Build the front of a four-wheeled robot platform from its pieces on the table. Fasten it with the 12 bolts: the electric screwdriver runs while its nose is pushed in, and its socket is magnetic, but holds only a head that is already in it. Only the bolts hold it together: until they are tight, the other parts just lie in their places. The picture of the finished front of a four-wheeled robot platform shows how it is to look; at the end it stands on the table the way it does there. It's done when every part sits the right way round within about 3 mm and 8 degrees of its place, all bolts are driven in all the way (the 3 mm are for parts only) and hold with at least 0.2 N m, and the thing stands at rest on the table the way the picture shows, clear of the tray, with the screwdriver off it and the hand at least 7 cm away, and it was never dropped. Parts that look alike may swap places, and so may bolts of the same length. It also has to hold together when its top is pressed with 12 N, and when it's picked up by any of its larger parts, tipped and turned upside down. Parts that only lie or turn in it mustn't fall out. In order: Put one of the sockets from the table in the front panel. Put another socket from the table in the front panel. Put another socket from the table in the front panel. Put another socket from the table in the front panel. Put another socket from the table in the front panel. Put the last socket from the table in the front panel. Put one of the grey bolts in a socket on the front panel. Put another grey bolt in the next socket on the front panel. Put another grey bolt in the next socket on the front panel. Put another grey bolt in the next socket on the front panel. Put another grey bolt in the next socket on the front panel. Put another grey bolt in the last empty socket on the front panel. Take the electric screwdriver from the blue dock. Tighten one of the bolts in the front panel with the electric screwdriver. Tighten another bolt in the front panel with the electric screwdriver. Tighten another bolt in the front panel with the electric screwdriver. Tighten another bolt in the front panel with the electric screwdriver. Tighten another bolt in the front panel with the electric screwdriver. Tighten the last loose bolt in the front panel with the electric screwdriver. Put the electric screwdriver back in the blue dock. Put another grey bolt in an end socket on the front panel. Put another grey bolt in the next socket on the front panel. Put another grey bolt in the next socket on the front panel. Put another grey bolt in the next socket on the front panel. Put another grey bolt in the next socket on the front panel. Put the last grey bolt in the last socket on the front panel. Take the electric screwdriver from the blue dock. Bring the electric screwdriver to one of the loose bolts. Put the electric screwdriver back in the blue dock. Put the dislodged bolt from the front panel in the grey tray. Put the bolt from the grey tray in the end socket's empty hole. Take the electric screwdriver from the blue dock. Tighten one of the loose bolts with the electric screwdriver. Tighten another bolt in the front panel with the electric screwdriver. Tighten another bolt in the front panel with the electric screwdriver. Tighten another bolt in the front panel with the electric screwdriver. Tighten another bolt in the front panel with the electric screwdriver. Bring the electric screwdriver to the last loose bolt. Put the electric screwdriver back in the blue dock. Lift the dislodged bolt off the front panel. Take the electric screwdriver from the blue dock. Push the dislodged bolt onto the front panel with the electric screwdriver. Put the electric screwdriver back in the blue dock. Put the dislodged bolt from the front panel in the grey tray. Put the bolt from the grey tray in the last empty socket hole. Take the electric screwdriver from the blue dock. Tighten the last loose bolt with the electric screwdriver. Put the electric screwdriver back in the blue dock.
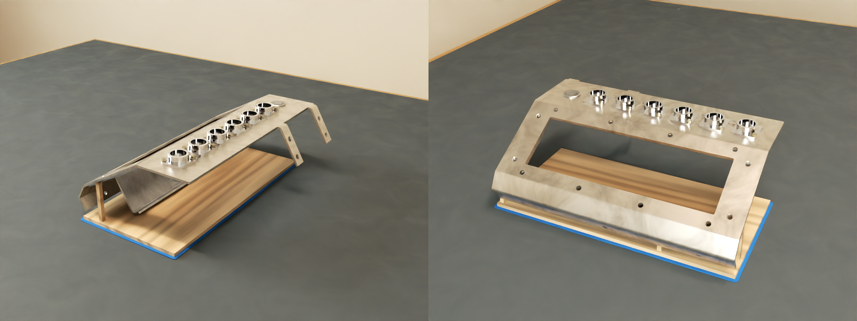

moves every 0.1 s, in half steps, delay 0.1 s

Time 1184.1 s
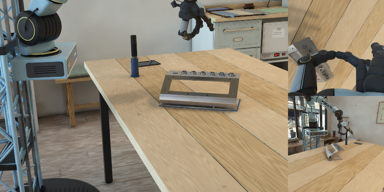C517 R552580718506595532569473567000t500488658i530610668m500509660r470610668e467459634

R540498408501496498500
R540502406501498498500
R539502407500498497500
R538512411498498499500
R536524413e513536456
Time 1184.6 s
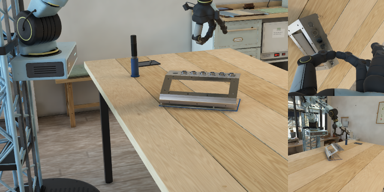C517 R563580693506594533566471569000t500488658i530610668m500509660r470610668e467465620

R529554431
R521580453
R512592476
R504590493
R500570500
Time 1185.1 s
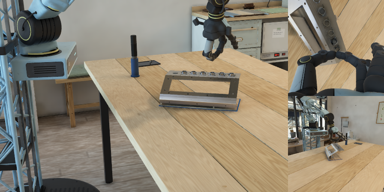C517 R571596677505594533566472570000t500488658i530610668m500509660r470610668e474477611

R502544501
R500522500
hold
hold
hold
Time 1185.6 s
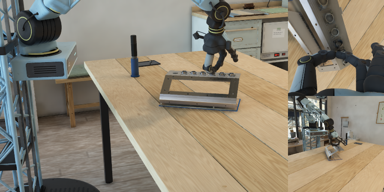C517 R571608677506594533566471570000t500488658i530610668m500508660r470610668e478481611

hold
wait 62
R502502507
R504506514
R507512516
R505512512
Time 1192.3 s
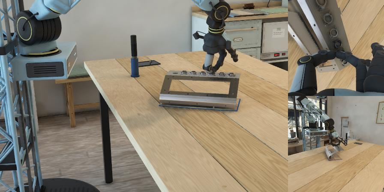C517 R571608678506594533566471570000t500488658i530610668m500508660r470610668e479481612

R502510507
R500508503
hold
hold
hold
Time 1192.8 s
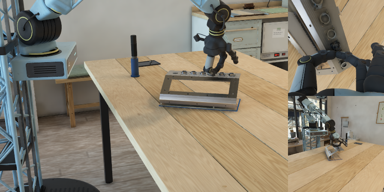C517 R572610680506594533566472570000t500488658i530610668m500508660r470610668e481483613

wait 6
R500502500
hold
R500504500
R500504500
R500504500
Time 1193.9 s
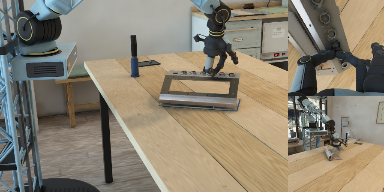C517 R572611680506594533566471570000t500488658i530610668m500508660r470610668e481483613

R500504500
hold
R500502500
hold
hold
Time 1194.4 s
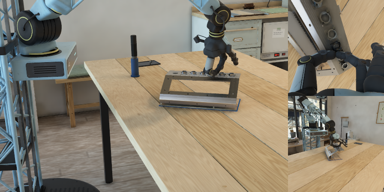C517 R572612680506594533566471570000t500488658i530610668m500508660r470610668e481484613

hold
hold
hold
hold
hold
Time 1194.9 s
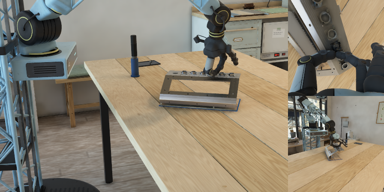C517 R572612680506594533566471570000t500488658i530610668m500508660r470610668e481484613

hold
hold
R500502500
hold
Rt500501500m500497498
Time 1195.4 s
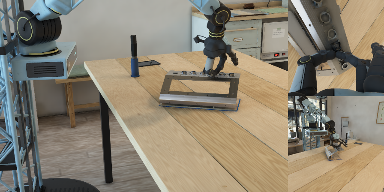C517 R572612680506594533566471570000t500488658i530610668m500508660r470610668e481484613

Rm500499499
Rt500499500m500501500
hold
Rt500497500i500505497m500504500r500505497
Ri500509494m500504500r500509494
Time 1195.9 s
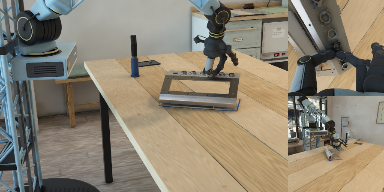C517 R572612680506594533566471570000t500487658i530610668m500509660r470610668e481484613

Ri500509494m500504500r500509494
hold
Rr500502498
Ri500501499
R499496502
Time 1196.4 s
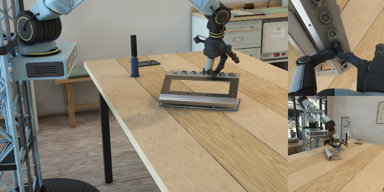C517 R572612680506594533566471570005t500485658i530620661m500513660r470619661e481484613

R499492502
R498490499t500499500i500502498m500501500r500502498
R498488499t500498500i500503497m500502500r500503497
R500486500i500504497r500504497
R500488500
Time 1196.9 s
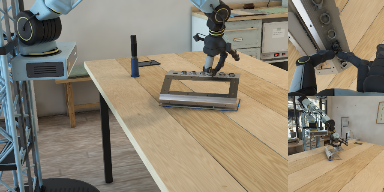C517 R572610680506594533566471570007t500484658i530622659m500514660r470621659e480482613

R500496500
Rr500501500
hold
hold
hold
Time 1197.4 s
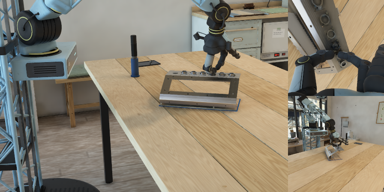C517 R572609680506594533566471570009t500483658i530624657m500515660r470625657e480482613

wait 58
R500494500
R499474502
R495456512e486484501
R487460549i500500499
R479476584500496500500
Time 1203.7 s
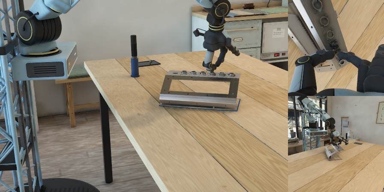C517 R571604681506594533566471570009t500483658i530624657m500515660r470624658e478480613

R474488603499488502500i500501499
R472494602496482502500i500505496
R472498602493478502500i500505496
R470500605493476502500i500503497
R471500606493474502500
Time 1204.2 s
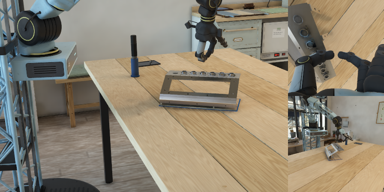C517 R564600706501595530557474578009t500483658i530625657m500515660r470624658e482476627

R475500604493470499500e535512561
R477500606492468501500i500503497
R475500604492466501500
R475500604491466498500
R471502603491464498500
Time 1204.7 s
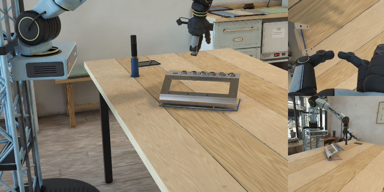C517 R557601734493597522533481593009t500483658i530622659m500515660r470624658e491478645

R468502604491462498500i500503497e528520578
R468500606490462497500
R470500605491462495500
R471500603491462495500e518526588
R472502602491462495500
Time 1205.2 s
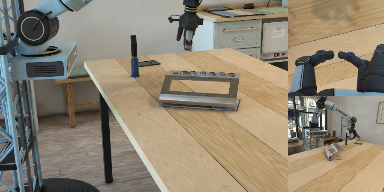C517 R549601762490599510498489599009t500483658i530622659m500515660r470624658e498483668

R472500602491462492500t500498500m500502500
R472500605491462492500t500494500m500506500
R474498606494462492500t500491500m500509500e504530592
R472500605494464492500t500489500m500511500
R471500603495466491500t500487501m500511500
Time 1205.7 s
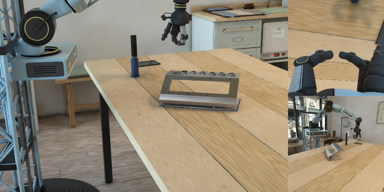C517 R541601790493600499462498593018t500479658i530622659m500520660r470624658e500491693

R468502604495466491500t500487500m500512500
R471502603496468492500t500487506m500512506e487534588
R474502603496470492500t500488510m500509509
R474500603496472492500t500488515m500512515
R469498602498474493500t500488513m500506511
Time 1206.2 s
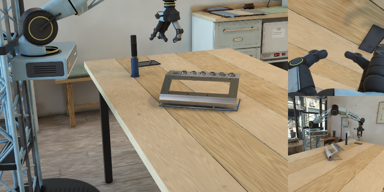C517 R534601818501600493436506577053t500461663i530622659m500537665r470624658e496500718

R469498599501478493500t500488509m500512509e470538582
R470508598501484493500t500489504m500511504
R471522593499490494500t500489501m500513502
R476552576500494497500m500508500
R487580549
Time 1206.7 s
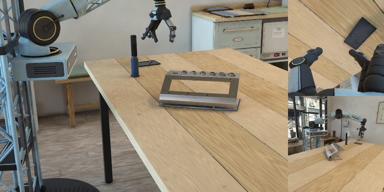C517 R526603845507599492424510564088t500443677i530622659m500554678r470624658e487512742

R496592523
R499586504e512544507
R500566497
R503542497t500499500m500502500
R500520500t500498500
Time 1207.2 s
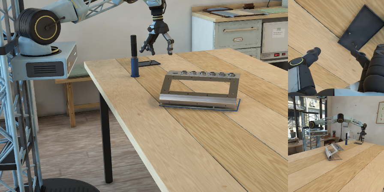C517 R524624852508599492423511563096t500439676i530622659m500558678r470624658e486526750

hold
hold
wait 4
R498500499
hold
hold
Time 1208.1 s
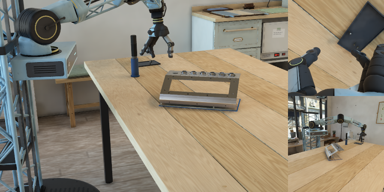C517 R524627852508599493423511563099t500437676i530622659m500560678r470624658e486527750

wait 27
R500504500
R500510500
R500518500
R500520500
R498522499
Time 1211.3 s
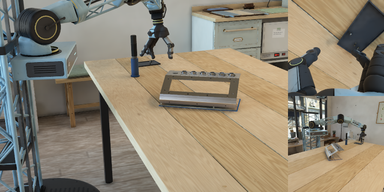C517 R524629852508599493423511563099t500437676i530622659m500560678r470624658e486528750

R498518499
R500512500
R500506500
R500504500
hold
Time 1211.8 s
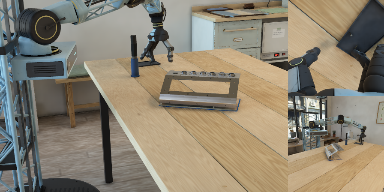C517 R524633852508599493423511563099t500437676i530622659m500560678r470624658e486530751

hold
Rm500501500
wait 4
R498500499
R495500496m500502501
R492500494
R491500492
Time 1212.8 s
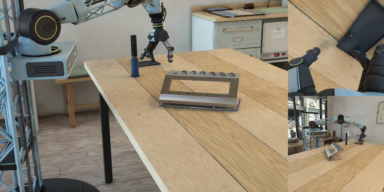C517 R523633852508599493423510563099t500437676i530622659m500560678r470624658e486530751

R491500492
R491500492
R491500492
R491500492m500499500
R491500492
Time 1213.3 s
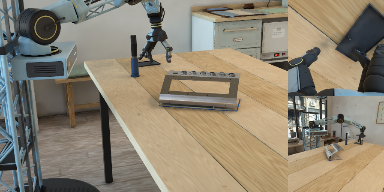C517 R521633850508599493423510563101t500437676i530622659m500562679r470624658e487527749

R492500494
R491500492
R492500491
R494500492m500499499
R492500494
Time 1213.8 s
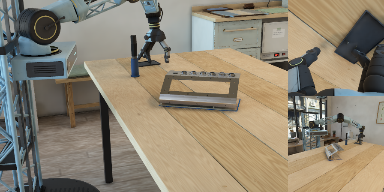C517 R519633848508599493423511563100t500437676i530622659m500561678r470624658e488524747

R492496494
R495490496
R500482500m500501500e502496494
R500474503
R502470501
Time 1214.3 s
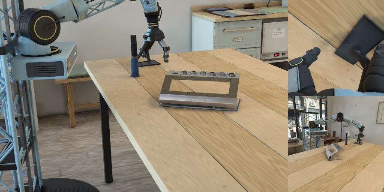C517 R517631847508599493423511563099t500437676i530622659m500560678r470624658e488522746

R500470503
R500476503t500502500i500503498m500497501
R496488507502498501500t500506500m500493501
R493496512503498500500t500509500m500490500
R487502518506496499500t500511500m500488500
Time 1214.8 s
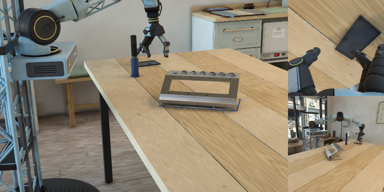C517 R517625848508599493423510563096t500439676i530623658m500558678r470624658e488520745

R484502523507494501500m500489495
R484500523510492501500t500506500m500489490
R485500521512490502500t500506497m500489485
R486500523512490502500t500508492m500490486
R485502524512492502500t500510487m500490491
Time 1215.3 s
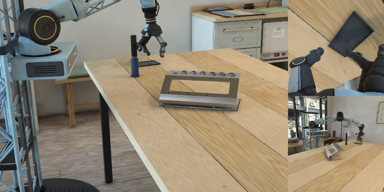C517 R513626854507600501419506558066t500450676i530625657m500539669r470624658e487520745

R485502524510492501500t500511484m500490496
R486502523509492502500t500511488m500490499
R485502521507494501500t500508493m500494500
R485504521t500506498m500495500e499512504
R487500515503498500500t500504500m500495500
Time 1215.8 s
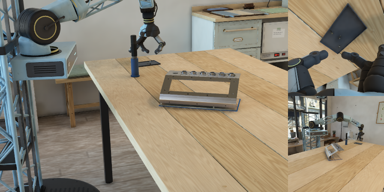C517 R509626861506599509415500553035t500466658i530625657m500525660r470624658e488520746

R494500510t500504501m500496500
Rt500504501
Rt500507501
Rm500499500
Rt500508500m500496500
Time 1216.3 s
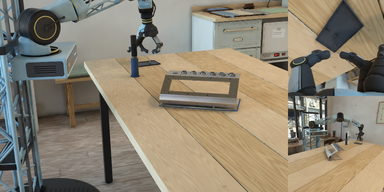C517 R508626863506599510414499552025t500472658i530625657m500521660r470624658e487522747

Rt500504500m500495500
Rt500504499
Rt500503499
Rt500504500
Rt500499500m500499500
Rt500500499i500496504m500497499r500498501
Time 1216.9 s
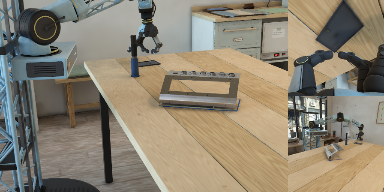C517 R508626863506599511414499552011t500481658i530625657m500516660r470624658e487522747

Rt500500499i500493506r500496503
Rt500501499i500493506m500497499r500496504
Rt500501500i500495504r500499501
Rt500502501i500501499m500503501r500505496
Ri500507494m500503501r500506495
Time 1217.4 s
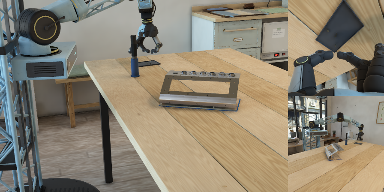C517 R508626863506599511414499552008t500481657i530618663m500512659r470618663e487522747

Ri500507494r500506495
Rt500501500r500504496
hold
Rr500502498
Rr500505496
